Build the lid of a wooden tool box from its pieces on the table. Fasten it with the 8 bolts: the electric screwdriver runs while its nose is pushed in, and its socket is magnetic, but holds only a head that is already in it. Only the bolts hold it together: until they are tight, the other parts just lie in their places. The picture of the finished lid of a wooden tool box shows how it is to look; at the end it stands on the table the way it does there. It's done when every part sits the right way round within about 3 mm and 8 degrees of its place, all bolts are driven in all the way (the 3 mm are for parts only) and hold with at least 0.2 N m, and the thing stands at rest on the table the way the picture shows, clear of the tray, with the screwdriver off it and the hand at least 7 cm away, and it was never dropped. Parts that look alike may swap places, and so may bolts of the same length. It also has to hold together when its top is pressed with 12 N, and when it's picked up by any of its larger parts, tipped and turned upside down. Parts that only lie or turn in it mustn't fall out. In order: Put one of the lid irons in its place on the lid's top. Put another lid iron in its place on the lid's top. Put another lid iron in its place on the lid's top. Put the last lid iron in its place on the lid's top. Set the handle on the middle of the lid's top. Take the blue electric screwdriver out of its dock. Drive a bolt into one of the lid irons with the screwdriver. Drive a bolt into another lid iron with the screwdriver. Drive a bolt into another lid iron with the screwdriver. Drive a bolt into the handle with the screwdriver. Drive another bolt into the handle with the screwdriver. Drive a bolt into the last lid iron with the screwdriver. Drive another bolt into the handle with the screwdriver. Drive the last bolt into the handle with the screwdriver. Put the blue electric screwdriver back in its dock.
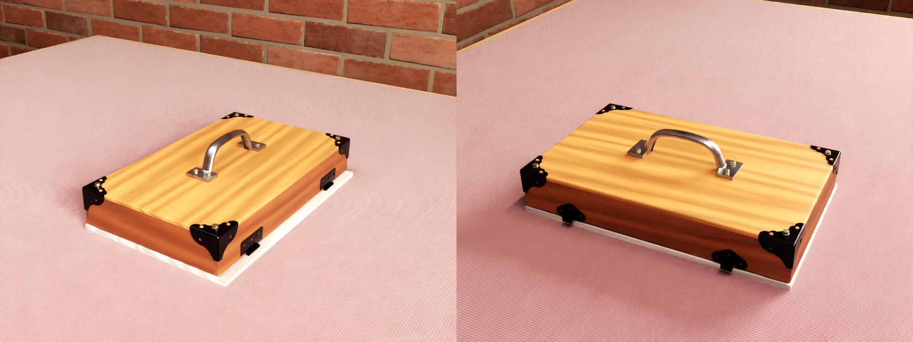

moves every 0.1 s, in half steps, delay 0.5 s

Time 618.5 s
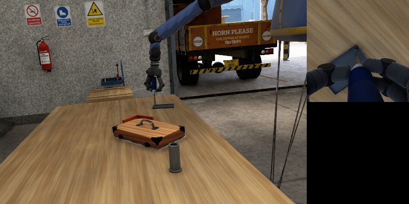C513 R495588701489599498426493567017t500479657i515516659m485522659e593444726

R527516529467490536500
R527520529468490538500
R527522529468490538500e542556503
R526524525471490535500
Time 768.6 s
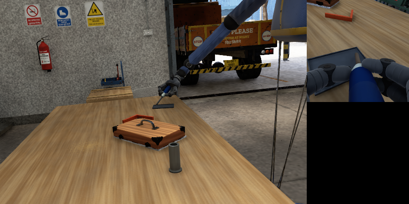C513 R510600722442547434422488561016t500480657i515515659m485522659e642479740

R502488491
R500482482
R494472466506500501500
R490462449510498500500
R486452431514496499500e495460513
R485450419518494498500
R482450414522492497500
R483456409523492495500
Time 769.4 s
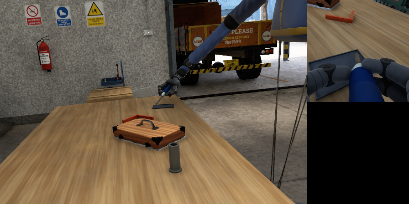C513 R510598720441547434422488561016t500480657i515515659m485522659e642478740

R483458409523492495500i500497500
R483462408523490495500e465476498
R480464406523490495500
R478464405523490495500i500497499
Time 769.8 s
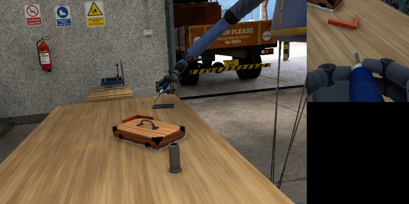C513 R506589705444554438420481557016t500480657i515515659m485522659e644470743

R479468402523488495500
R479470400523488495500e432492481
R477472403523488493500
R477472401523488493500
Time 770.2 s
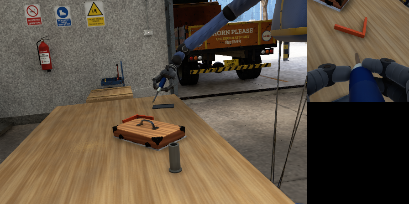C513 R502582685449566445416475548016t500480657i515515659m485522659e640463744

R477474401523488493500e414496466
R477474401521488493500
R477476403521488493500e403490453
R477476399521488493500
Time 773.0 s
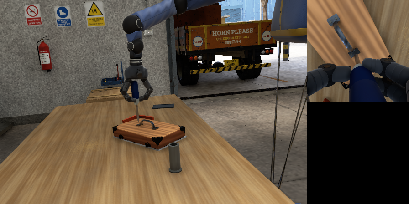C513 R474572567493600500402494479016t500480657i515515659m485522659e540453650

hold
hold
hold
hold
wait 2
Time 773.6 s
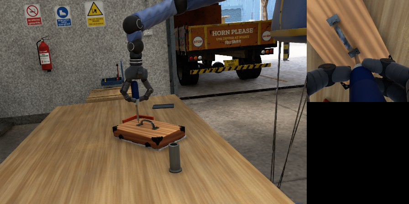C513 R474572567493600500402494479016t500480657i515515659m485522659e540453650

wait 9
R501496496
R500498492
R502502489
R502504489
R500502492
R501500496
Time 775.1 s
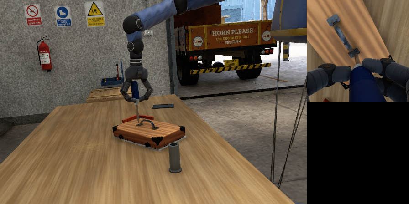C513 R474572567493600500402494479016t500480657i515515659m485522659e540453650

R502498500
hold
hold
R501496498
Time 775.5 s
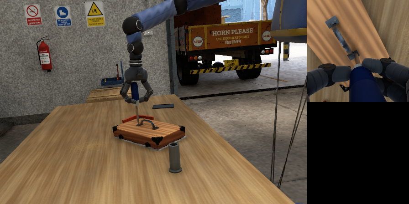C513 R473574565493600500402494479016t500480657i515515659m485522659e539454648

hold
hold
hold
hold
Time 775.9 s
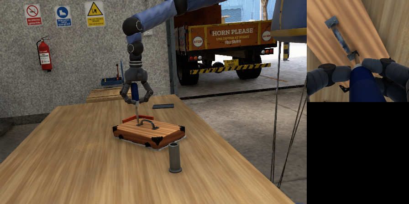C513 R473574565493600500402494479016t500480657i515515659m485522659e539455648

hold
hold
Rm500483491
R501496498i500496497
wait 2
R501496498
R501498496
hold
R503496497
R504496499
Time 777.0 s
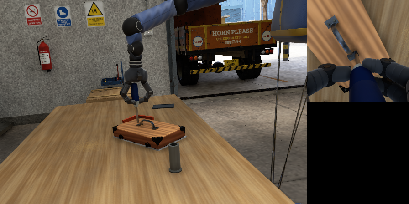C513 R473575565493600500402494479016t500480657i515515659m485522659e539455648

R504498499
R504496499
R502496500
R500496500
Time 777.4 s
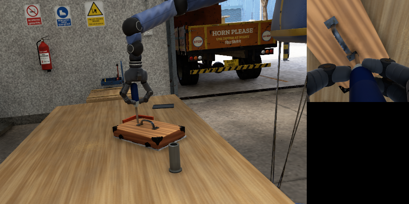C513 R473575565493600500402494479016t500480657i515515659m485522659e539455647

hold
R500496498
hold
R501496496
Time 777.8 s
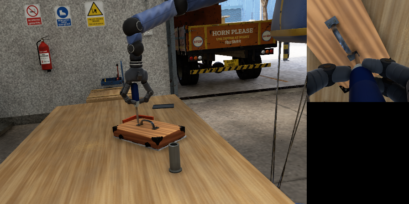C513 R474575565493600500402493479016t500480657i515515659m485522659e539455648

R501496496
R503496495
R503496495
R505496497
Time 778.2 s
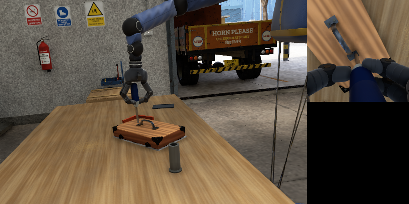C513 R473575565493600500402494479016t500480657i515515659m485522659e539455648

hold
R504496501
hold
R502496501
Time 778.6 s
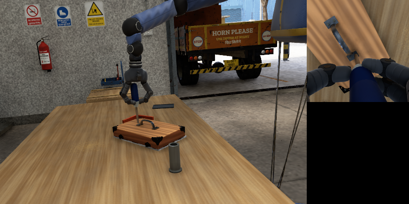C513 R473575565493600500402494479016t500480657i515515659m485522659e539455647

R500496500
R498498500
R498498499
R499496496
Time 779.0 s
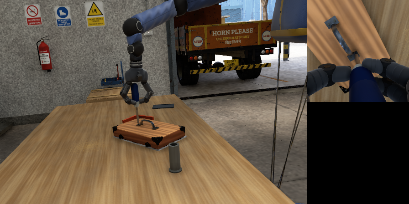C513 R474575565493600501402494479016t500480657i515515659m485522659e539455648

R501496494
hold
R503496497
hold
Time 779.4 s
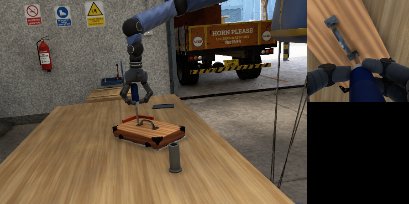C513 R473575566493600500402494479016t500480657i515515659m485522659e540456648

hold
hold
hold
Re545664500
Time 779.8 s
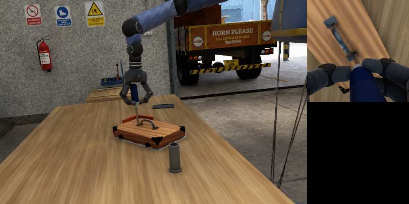C513 R473576565494600500402494479016t500480656i515515659m485522659e539456647

R503496497
Re534614498
R504506509e510530498
R502506500e494490493
R505508495e494488493
R503506497
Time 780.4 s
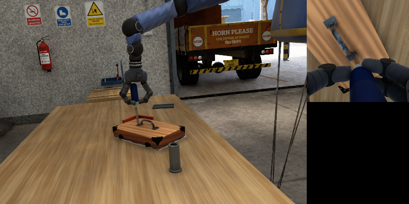C513 R473575564493600500402493479016t500480656i515515659m485522659e541461648

Rt500511495
hold
hold
hold
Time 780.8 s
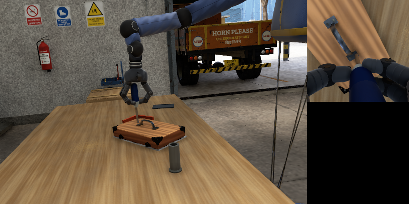C513 R473576565493600500402493479016t500480656i515515658m485522659e544474648

hold
hold
Ri500496499
hold
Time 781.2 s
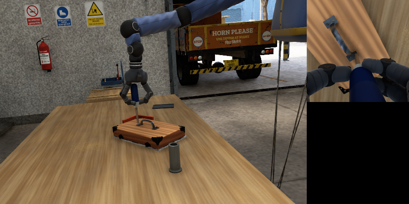C513 R473576565493600500402493479016t500480656i515515658m485522659e544472648

hold
hold
hold
hold
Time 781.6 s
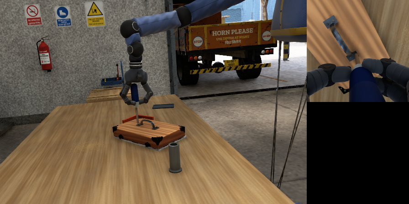C513 R473576565493600500402493479016t500480656i515515658m485522658e544472648

hold
R503506497e495494495
R503508497e493488496
R506508499e494488493
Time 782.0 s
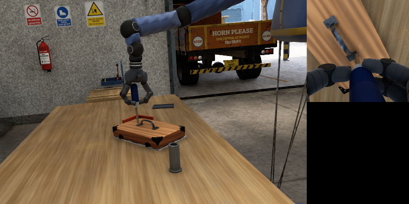C513 R473576565493600500402493479016t500480656i515515658m485522659e544472648

R506510499e494488493
Re494488493
R504510499e494488493
Re494488493
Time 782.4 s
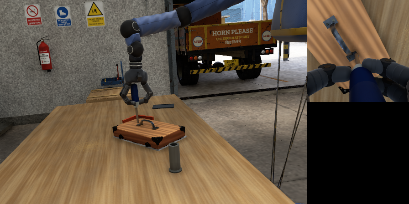C513 R473576565493600500402493479016t500480656i515515658m485522658e544472648

Re494488493
Re495488495
Re495488495
Re496490493
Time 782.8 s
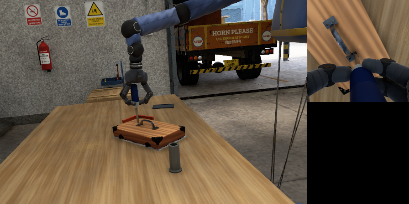C513 R473576565493600500402493479016t500480656i515515658m485522658e543468648

Re496492493
hold
Rt500510497
R504510501
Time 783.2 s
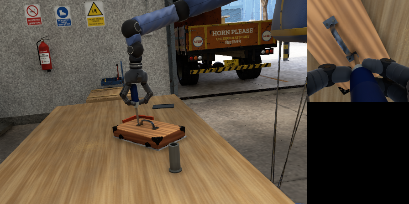C513 R473576565493600500402493479016t500481655i515515658m485522658e541463648

Ri500495498m500482491
hold
hold
hold
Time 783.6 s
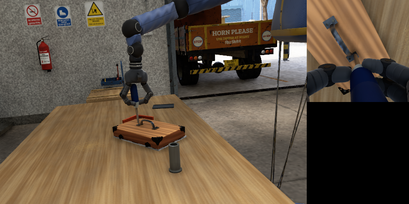C513 R473576565493600500402493479016t500481655i515515658m485522658e540460647

hold
hold
hold
R504510499
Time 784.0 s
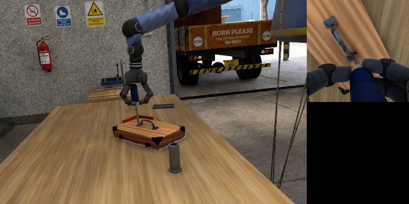C513 R473576565493600500402493479016t500480655i515515658m485522658e540460648

hold
hold
hold
hold
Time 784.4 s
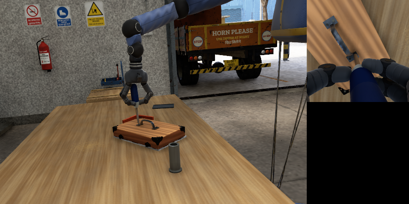C513 R473576565493600500402493479016t500480655i515515658m485522658e540460648

R504512501
hold
Rt500512495i500493496m500486496
R504512499
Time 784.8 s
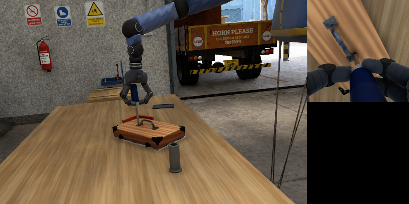C513 R473576565493600500402493479016t500480656i515515658m485522658e540460648

hold
Rm500485495
hold
hold
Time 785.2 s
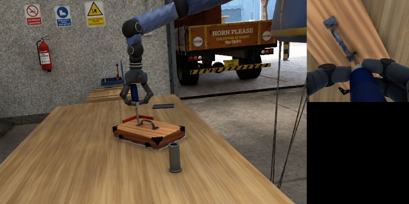C513 R473576565493600500402493479016t500480656i515515658m485522658e541460648

hold
hold
hold
hold
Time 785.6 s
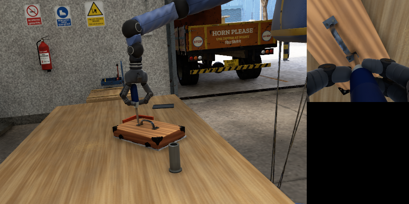C513 R473577565493600500402493479016t500480655i515515658m485522659e540460648

R504512499
hold
hold
R504512501
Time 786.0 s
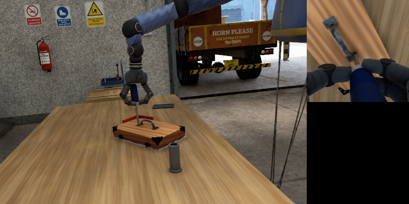C513 R473577565493600500402493479016t500480655i515515657m485522659e540460648

hold
hold
hold
hold
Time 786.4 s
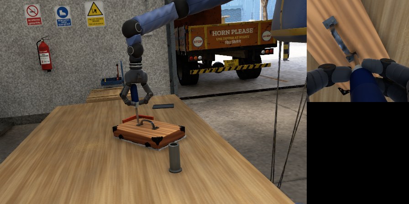C513 R473577565493600500402493479016t500480655i515515657m485523659e540460647

hold
hold
hold
hold
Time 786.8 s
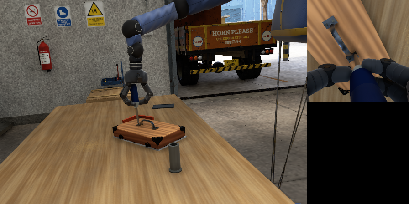C513 R473577565493600500402493479016t500480655i515514657m485523659e540460647

hold
hold
hold
hold
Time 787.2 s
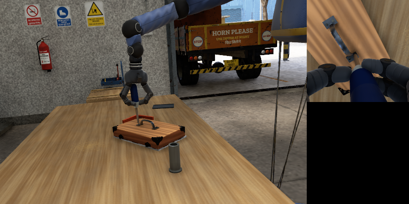C513 R473577565493600500402493479016t500480655i515514657m485523659e540460647

hold
hold
hold
hold
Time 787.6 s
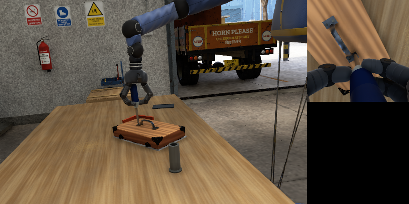C513 R473577565493600500402493479016t500480655i515514657m485523659e540460647

hold
hold
hold
hold
